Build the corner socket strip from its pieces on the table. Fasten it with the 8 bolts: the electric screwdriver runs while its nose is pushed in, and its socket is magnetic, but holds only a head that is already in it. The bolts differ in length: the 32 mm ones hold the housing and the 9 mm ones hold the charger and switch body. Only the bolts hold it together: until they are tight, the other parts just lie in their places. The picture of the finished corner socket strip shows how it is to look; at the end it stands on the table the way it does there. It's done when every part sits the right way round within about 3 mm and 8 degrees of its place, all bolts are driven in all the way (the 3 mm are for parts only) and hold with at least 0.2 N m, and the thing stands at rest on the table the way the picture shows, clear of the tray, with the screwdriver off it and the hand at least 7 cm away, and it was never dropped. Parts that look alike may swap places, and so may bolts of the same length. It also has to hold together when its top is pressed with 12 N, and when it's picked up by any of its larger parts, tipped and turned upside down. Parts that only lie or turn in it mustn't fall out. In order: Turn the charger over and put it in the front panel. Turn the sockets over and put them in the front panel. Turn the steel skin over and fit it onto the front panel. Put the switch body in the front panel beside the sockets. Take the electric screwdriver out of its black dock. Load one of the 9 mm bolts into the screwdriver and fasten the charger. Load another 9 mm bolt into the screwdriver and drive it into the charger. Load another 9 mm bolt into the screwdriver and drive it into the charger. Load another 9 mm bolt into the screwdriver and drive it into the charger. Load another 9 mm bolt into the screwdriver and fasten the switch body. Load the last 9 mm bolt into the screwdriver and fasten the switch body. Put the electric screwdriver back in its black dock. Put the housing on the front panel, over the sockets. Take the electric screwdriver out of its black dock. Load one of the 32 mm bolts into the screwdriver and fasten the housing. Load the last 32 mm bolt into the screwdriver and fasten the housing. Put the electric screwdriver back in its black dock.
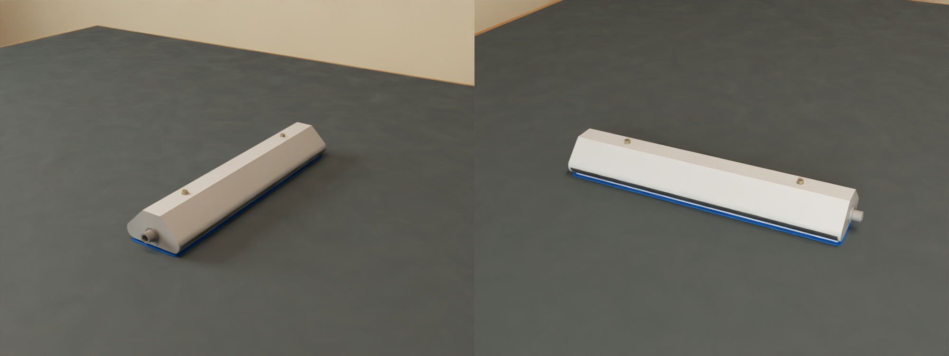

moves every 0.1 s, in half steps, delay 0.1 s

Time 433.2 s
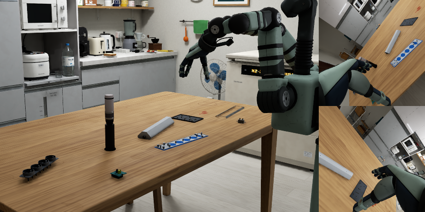C513 R544558738501600500423500564081t513490603i518589604m503589605r489590602e632518715 L534554619500600500577500436081t513510603i518411604m503411605r489410602e602504636

R504498500 L503498499
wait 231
R503496499 L503496502
R503486499e497490501 L503486502e499488502
R502472501e499474502 L504472500e499472502
R503460502e499458502 L504458500e496458503
R504450500e499450502 L504448500e496448503
R504440500e499442502 L503440499e497440501
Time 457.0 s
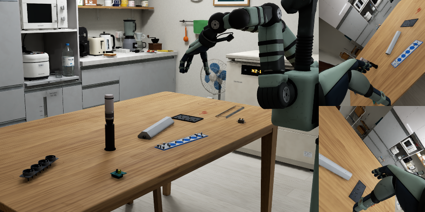C513 R544553738501600500423500564081t513490603i518589604m503589605r489590602e632513715 L534549620500600500577500436081t513510603i518411604m503411605r489410602e602498636

R503434499e496434503 L503434499e497432501
R503430499e495426504 L503430499e498422503
R503430499e492420509 L503432499e497414505
R503434499e492416514 L503436499e498408508
R500442500e490416517 L503442502e497408510
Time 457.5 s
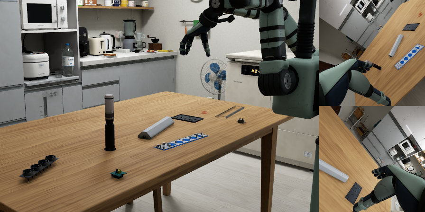C513 R544536738500600500423500563081t513490603i518589604m503589605r489590602e633499713 L534532619500600500577500436081t513510603i518411604m503411605r489410602e602486635

R500452500e488420521 L503450502e498410512
R500464500e488430525 L503462499e498420512
R502476501e488444525 L503478499e498434512
Re489462519 Le496454511
hold
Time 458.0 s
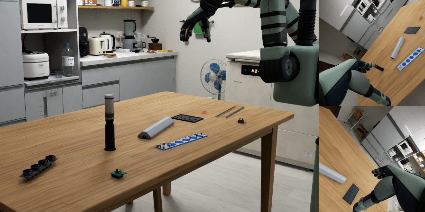C513 R544525738500600500423500563081t513490603i518589604m503589605r489590602e632487714 L534521619500600500577500436081t513510603i518411604m503411605r489410602e602473635

hold
hold
hold
hold
L504496500
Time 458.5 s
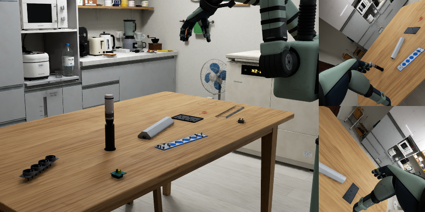C513 R544525738501600500423501564081t513490603i518589604m503589605r489590602e632485715 L534521619501600500577500436081t513510603i518411604m503411605r489410602e602470636

hold
hold
hold
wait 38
B500502500
B500508500
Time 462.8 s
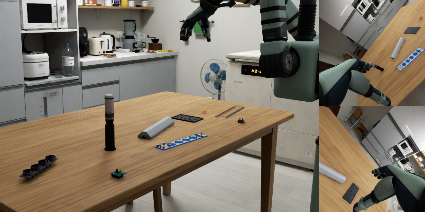C513 R544524738501600500423500564081t513490603i518589604m503589605r489590602e632485715 L534521619500600500577500436081t513510603i518411604m503411605r489410602e602470636

B500516500
B500523500
B500531500
B500538500
B500544499
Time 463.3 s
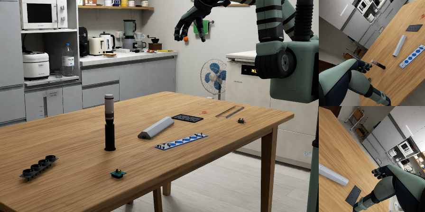C513 R537524730500600500423500564081t513490603i518589604m503589605r489590602e626485708 L527520611500600500577500436081t513510603i518411604m503411605r489410602e596470629

B500549499
B500554500
B500558500
B500561499
B500563499
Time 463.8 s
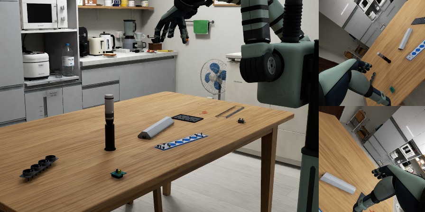C513 R519524708500600500423500564081t513490603i518589604m503589605r489590602e609485687 L509521590500600500576500436081t513510603i518411604m503411605r489410602e579470608

B500564500
B500563500
B500561500
B500559499
B500557499
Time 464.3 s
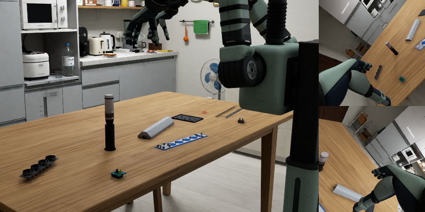C513 R497524682501600500423500564081t513490603i518589604m503589605r489590602e587485662 L487521564501600500576500435081t513510603i518411604m503411605r489410602e557470583

B500553500
B500547500
B500541500
B500535500
B500528500
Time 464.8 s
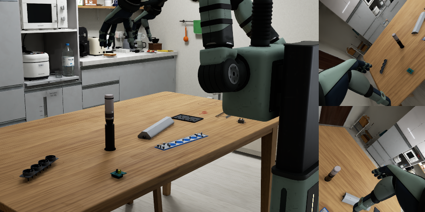C513 R482524664501600500423500564081t513490603i518589604m503589605r489590602e570484642 L472521546501600500576500435081t513510603i518411604m503411605r489410602e540470562

B500520499
B500512499
hold
hold
hold
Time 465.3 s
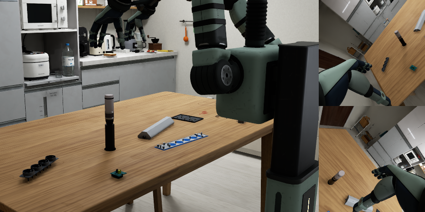C513 R476524658501600500423500564081t513490603i518589604m503589605r489590602e564484635 L466521539501600500576500435081t513510603i518411604m503411605r489410602e534470555

hold
hold
hold
hold
hold
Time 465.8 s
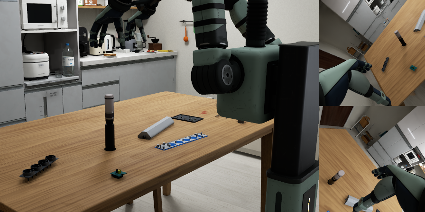C513 R476524658501600500423500564081t513490603i518589604m503589605r489590602e564485634 L466521539501600500576500435081t513510603i518411604m503411605r489410602e534470555

hold
hold
hold
hold
Li499500500m500504500r500501500
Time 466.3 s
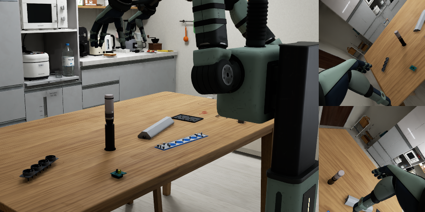C513 R477524658501600500423500564081t513490603i518589604m503589605r489590602e564485634 L466521539500600500576500435081t513510603i518411604m503411605r489410602e534470555

Li498500500m500524497r500515501
Li496500500m501545480r500540492
Li496500500m501545466r502553468
Lm501528462r502539454
Lr502517463
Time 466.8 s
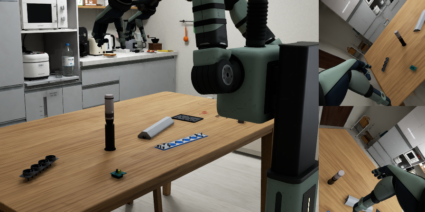C513 R477524658501600500423500564081t513490603i518589604m503589605r489590602e564485634 L466521539500600500576500435063t513510603i514411604m504458580r490459584e534470555

hold
Lm501501496r500500495
hold
Lm500500499
Lr500500499
hold
R504498500 Lt500499500i500502500
R504484500 L503500506t500495501i500505501
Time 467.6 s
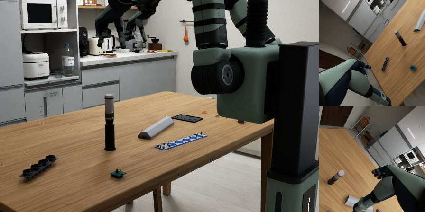C513 R477524658501600500423500564081t513490603i518589604m503589605r489590602e564485634 L466521539500600500576500435060t513511603i513412604m505463562r491466555e534470555

R508468502 L502504517t500492501i500508501
R524470514 L501530526498500499500t500490501i500508500e503504523
R546484528 L500562532496500495500t500489501i500506499
R562508541 L502584538494500494500t500489500
R569530545 L501592539496500495500t500490500i500504499
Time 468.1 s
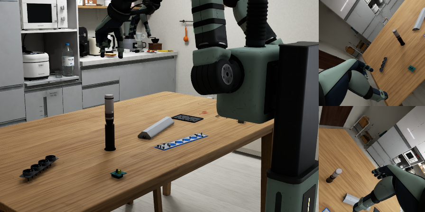C513 R482519662500600500423500564081t513490603i518589604m503589605r489590602e568482636 L465530545503600498576497435041t513498605i513426606m505463562r491466555e534471560

R570544544 L500596537496500495500t500497500i500502500
R568546538 L498598533496500495500t500497500i500504500
R566550537 L498600533496500495500t500498500i500503500
R568550538 L497598535496500495500t501484498i501516498m500500498r500500498
R567550540 L497598537494500494500t502468492i503532492m500500497
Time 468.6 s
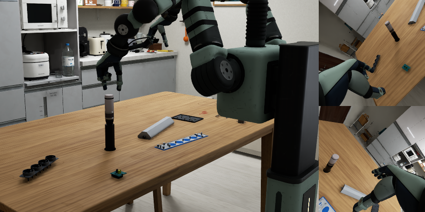C513 R500532673500600500423500564081t513490603i518589604m503589605r489590602e586478652 L464556555508600494576491435031t513490605i513431606m505463562r491466555e524477572

R566550542 L499596538494500494500t499502500i499498500m500500501r500500501e449546550
R565550543 L500596537496500495500t499512501m500500502
R564548541 L500598537496500495500t499519503
R564548538 L500598537496498495500
R564546538e553530544 L502596538496498495500
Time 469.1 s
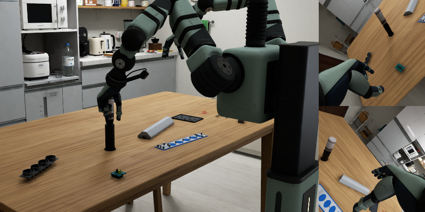C513 R515544683500600500423500564081t513490603i518589604m503589605r489590602e602482665 L464580564513599490575484436026t513487604i513434606m505463562r491466556e510489583

R564546541 L500594541497500498500e470546525
R566550542 L497590546495500497500e473528508
R565550539500498500500 L495584554496500495500e476522502
R566550537 L494580559496500495500e476526505
R559546533 L496574555497500496500e475530504
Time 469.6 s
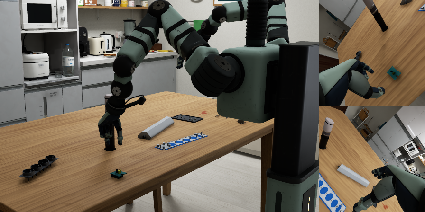C513 R533559696500600499423500564081t513490603i518589604m503589605r489590602e617491676 L463607577518597485574477437030t513490604i512432605m505463562r491466556e502499589

R550538530 L499568547497500496500e474530501
R537530523 L499558530
R528522516 L500546512
R515510506 L499526502
R507502499
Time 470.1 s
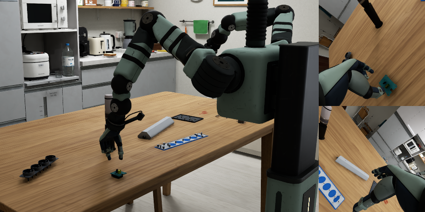C513 R544567703500600499423500564081t513490603i518589604m503589605r489590602e629501681 L462623586521597484574474438030t513490604i512432605m505463562r491466556e496508590

R502498497
hold
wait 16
L502500497
L503508495500498500500
L503522490500496500500
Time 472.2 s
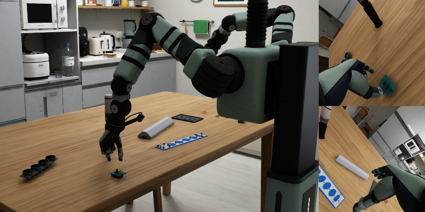C513 R544567703500600500423500564081t513490603i518589604m503589605r489590602e629501681 L462623586520597484574474438030t513490604i512432605m505463562r491466556e495509590

L502534488499496502500
L504540484499496502500
L505538487500496500500
L506532490
L506520494
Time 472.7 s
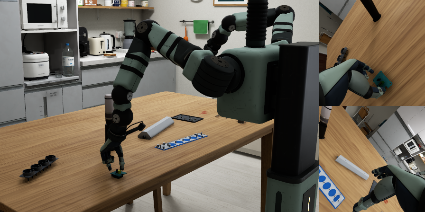C513 R544568703500600500423500564081t513490603i518589604m503589605r489590602e629501681 L463631584520597484576474440030t513490604i512432605m505463562r491466556e492516591

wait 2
L501500498
hold
Lt500499500
Lt500495500i500504500
Lt500492500i500507500
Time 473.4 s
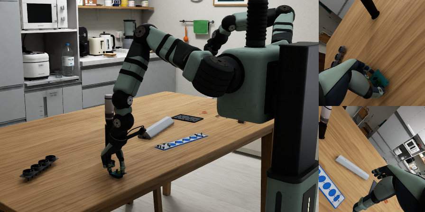C513 R544567703500600500423500564081t513490603i518589604m503589605r489590602e629501681 L464634583520597484576474441030t513490604i512432605m505463562r491466556e491518591

Lt500489500i500510500
Lt500489500i500511500
Lt500497499i500504499r500500499
L501500498t500494498i501507498m500500498r500500498
Lt501492498i502510497m500500497r500500497
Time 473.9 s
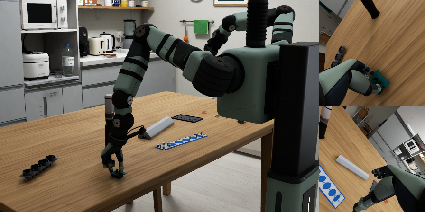C513 R544567703500600500423500564081t513490603i518589604m503589605r489590602e629501681 L464634583520597484576474441018t512482605i512440606m505463562r491466555e491518591

Li501509498
Lt501490498i501509498m500500497r500500498
Lm500500497r500500498
Lr500500498
Lm500500497r500500498
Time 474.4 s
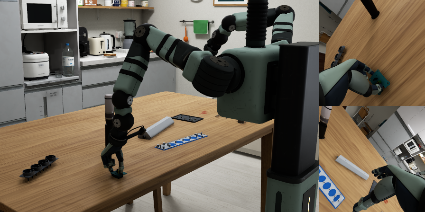C513 R544567703500600500423500564081t513490603i518589604m503589605r489590602e629501681 L464634583520597484576474441017t512481604i513441605m505463558r491466552e491518591

Lr500500498
Lm500500498r500499498
Lm500500498r500499498
Lr500499498
L501494498m500499498
L499488497r500499499
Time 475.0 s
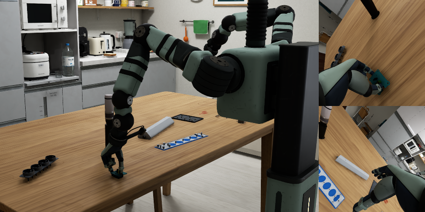C513 R544567703500600500423500564081t513490603i518589604m503589605r489590602e629501681 L464634583520597484576474441017t513481604i513441605m505463554r491465548e491518591

L499478497r500499499
L498466499r500499499
L498454499
L500446496
L500446496
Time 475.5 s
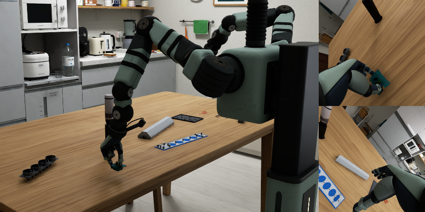C513 R544567703500600500423500564081t513490603i518589604m503589605r489590602e629501681 L463626583520597484576474441017t513481604i513441605m505462553r491464547e493512590

L502454497
L501472498
L501490498
hold
hold
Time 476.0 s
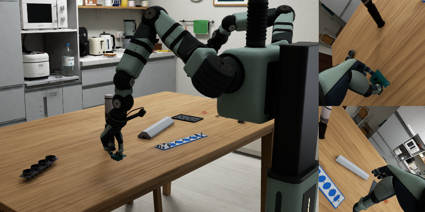C513 R544567703500600500423500564081t513490603i518589604m503589605r489590602e629501681 L464618583520597484576474441017t513481604i513441605m505462553r491464547e497504588

hold
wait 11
Lt502490498
hold
hold
Lt501490498
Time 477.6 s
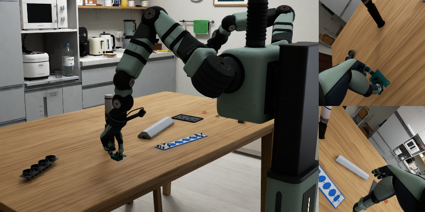C513 R544567703500600500423500564081t513490603i518589604m503589605r489590602e629501681 L464618583520597484576474441017t513481604i513441605m505462553r491464547e497504588

Lt500490498
hold
hold
hold
hold
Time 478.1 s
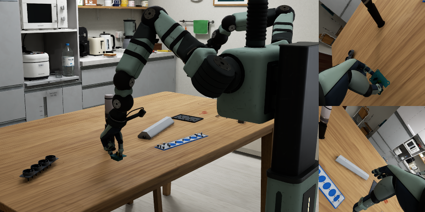C513 R544567703500600500423500564081t513490603i518589604m503589605r489590602e629501681 L464618583520597484576474441017t513481604i513441605m505462553r491464547e497504588

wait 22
Ri501500500r500489501
Rm501500500r500467495
Ri502500500m502500500r501448473
Rr502456458
Rr502478460
hold
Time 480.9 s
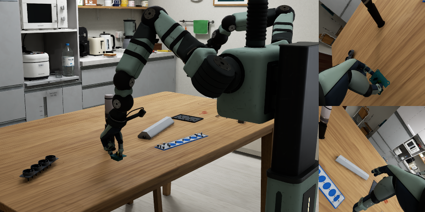C513 R544567703500600500423500564081t513490603i520589604m505589605r491535571e629501681 L464618583520597484576474441017t513481604i513441605m505462553r491464547e497504588

hold
Rr500500497
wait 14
Ri500499501
R498496495499500502500t500504501i500494501m500496500 L503490502499498497500
R496492491498500503500t500507501i500490501m500493500 L506474510498496495500
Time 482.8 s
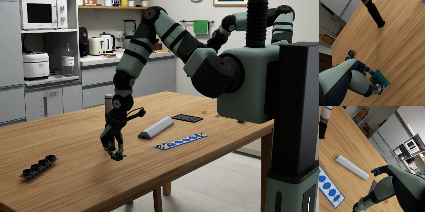C513 R544567703500600500423500564081t513489603i520589604m505589605r492534555e629501681 L464618583520597484576474441017t513481604i513441605m505462553r491464547e497504588

R492492489493498508500t500510501i500489500m500490500 L510466519497490489500
R492496486489496515500t500510500m500489500e517534519 L515468527494484483500t500490498e525470493
R492500486487494518500t500511500i500494499m500489500 L518472533492480477500e512466479
R489502487484494521500t500511500m500489500 L521472537492476473500e503470474
R485502485481494521500t500506500i500495500m500495500 L521474540493476471500
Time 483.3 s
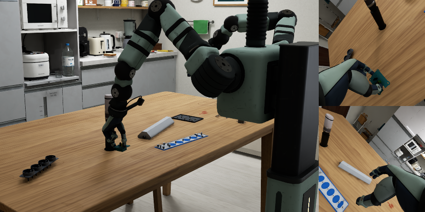C513 R542567700491599492421497562060t513503604i520575605m505576605r492534555e633507683 L467611589534592483578462451017t513481604i513441605m505462553r491464547e503497587

R485502482483494522500t500505500i500495500m500495500 L520476541493476471500
R485504482483494522500t500505500i500497500 L522478542496476470500
R485502482481494521500t501520497i500491499m500490498r500500498 L524478543498476471500t501490498
R485502482481494521500t503534491i499483498m500484496 L524478543499476469500
R485504482481494521500t500496500i501500500m500501500r500500501 L524480543499476469500
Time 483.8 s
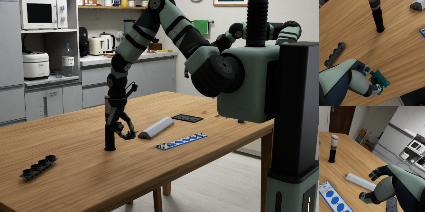C513 R537568696473593475419492558040t513515604i520568605m505566605r492534555e639518686 L474604601560579489574440470017t512481604i513441605m505462553r491464547e502494584

R485506482481494521500t499485502i500506501 L523482541501476470500
R485508482479494520500i501509501 L523480541502476471500
R485508482479494520500 L523480541505476471500
R486508483479494520500i500501500 L522480538505476471500
R486508483479494520500 L522480538505474471500
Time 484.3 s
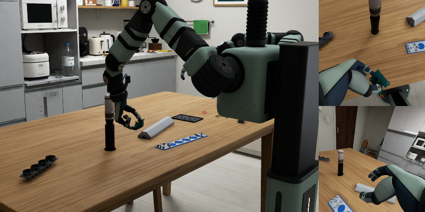C513 R532569691458580457418487556042t513512604i520567605m505567605r492534556e643527687 L480598613580560506560421485017t512481604i513441605m505462553r491464547e495496578

R486508483479494520500 L526480540507474472500
R484508484479494520500 L526480540509476471500
R485508482479494520500 L526480540511476472500
R485506482480494519500 L526482540511476472500
R486506481479494518500 L529484542511476472500
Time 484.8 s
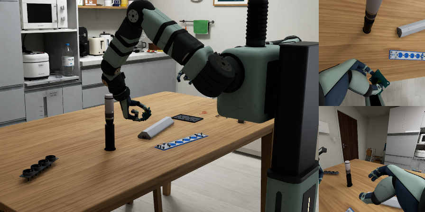C513 R528571688449563442418483554044t513511604i520567605m505567605r492534556e642533689 L486593624589538526542410490017t512481604i513441605m505462553r491464547e486500570

R486508481478494520500 L529482542513476473500
R486508481478494520500 L528482541515476474500
R486506481479494518500 L526480540516474475500
R486506481479494518500 L529480539516474475500
R486508481477494517500 L530480537518476476500t502490498
